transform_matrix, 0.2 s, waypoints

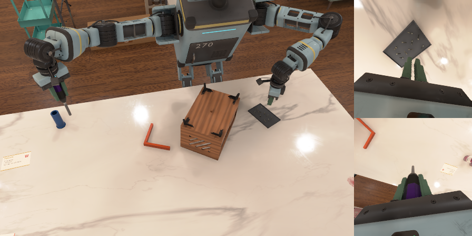R 440 -731 354, 0 0 -100, 56 -83 0, 29. L 422 227 87, -1 0 -100, -85 52 1, 9. Base. Camera 1256 -431 1082, -63 13 -76, 20 98 -1
right matrix: 0.830 0.558 0.004 0.440 0.558 -0.830 -0.003 -0.731 0.002 0.005 -1.000 0.354; gripper: 0.029
left matrix: -0.521 -0.853 -0.006 0.422 -0.853 0.521 0.004 0.227 -0.001 0.007 -1.000 0.087; gripper: 0.009
base: 0.000 0.000 0.000

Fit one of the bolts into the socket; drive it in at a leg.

right matrix: 0.829 0.559 0.003 0.440 0.559 -0.829 -0.003 -0.731 0.001 0.004 -1.000 0.356; gripper: 0.000
left matrix: -0.445 -0.896 0.002 0.416 -0.896 0.445 0.002 0.207 -0.003 -0.001 -1.000 0.063
